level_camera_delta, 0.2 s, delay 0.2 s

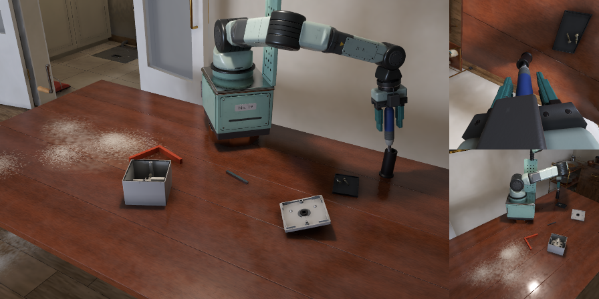R 525 638 1302, 17 98 -6, -98 17 -7, 52. Camera 820, 0 49 87, 100 -1 0

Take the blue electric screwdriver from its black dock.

R500500500500500500449
